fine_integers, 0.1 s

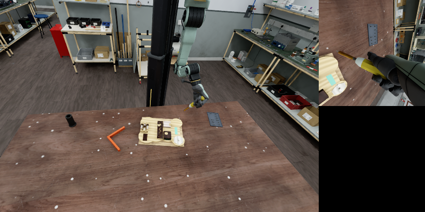R 303 -314 956, 10 -80 -59, 78 43 -45, 0, tips 80 115 95, 29 41 86, 7 39 70, -16 37 60. Base. Camera 347 -1039 1592, -28 68 -68, 89 45 9
30278,-31439,95564,10099,22298,-10588,0,7960,11466,9490,2851,4116,8636,655,3901,6956,-1562,3697,5988,0,0,0

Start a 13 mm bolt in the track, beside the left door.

26329,-33805,96045,11329,21025,-11062,0,7871,11398,9557,2860,4114,8335,641,4241,6848,-1586,4183,5848,-1,1,-1
